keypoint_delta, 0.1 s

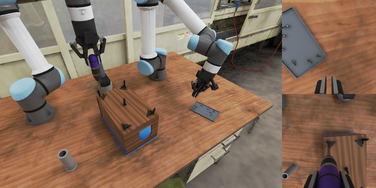R -200 257 538, 0 100 0, 86 -1 52, 34. L 309 522 635, -27 96 -8, -92 -29 -26, 8. Camera 1394, -1 64 77, 100 2 0

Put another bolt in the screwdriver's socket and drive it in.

R500499500508500505492500495 L509510495511506511518503522
